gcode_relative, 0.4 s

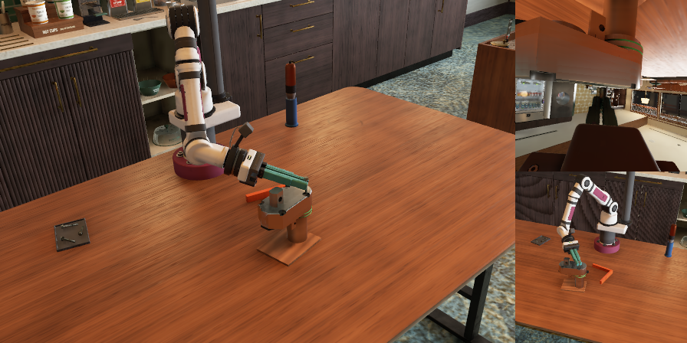R 491 -30 165, 73 62 -30, -65 76 0, 4. Camera 1208 -676 737, -70 52 -49, 61 79 -5

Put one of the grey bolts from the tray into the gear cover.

G91 G1 X-0.6 Y0.4 Z-7.1 A0.0 B0.0 C0.0 S0.0
